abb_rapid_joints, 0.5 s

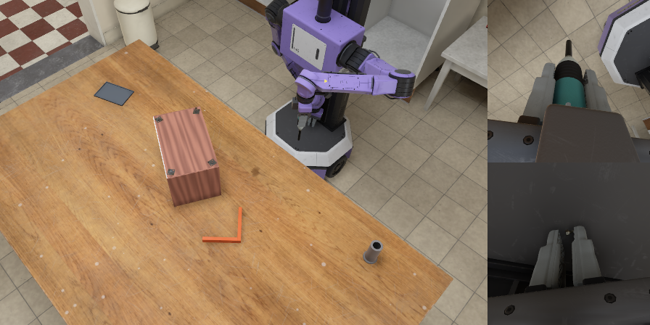R joints -19 13 103 83 -39 80 37, -1 9 266, -2 -1 -100, 40 -92 0, 14. L joints 143 59 52 117 -30 -107 39, 429 252 823, 0 0 -100, -68 -73 0, 31. Torso joints 491. Base. Camera 1374 949 2122, -39 -43 -81, -74 67 0
T_ROB_R: MoveAbsJ [-19.4,13.1,102.9,83.0,-39.4,79.6,37.5], vmax, fine, tool0;
T_ROB_R: g_MoveTo 14.0;
T_ROB_L: MoveAbsJ [142.7,59.5,52.2,116.6,-29.7,-107.2,39.4], vmax, fine, tool0;
T_ROB_L: g_MoveTo 30.9;
Set_torso [490.6];
Set_base [0.0,0.0,0.0];

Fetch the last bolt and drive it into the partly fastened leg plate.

T_ROB_R: MoveAbsJ [-19.4,13.1,102.9,82.9,-39.3,79.6,37.5], vmax, fine, tool0;
T_ROB_R: g_MoveTo 8.0;
T_ROB_L: MoveAbsJ [142.8,59.5,52.3,116.6,-29.6,-107.3,39.5], vmax, fine, tool0;
T_ROB_L: g_MoveTo 0.0;
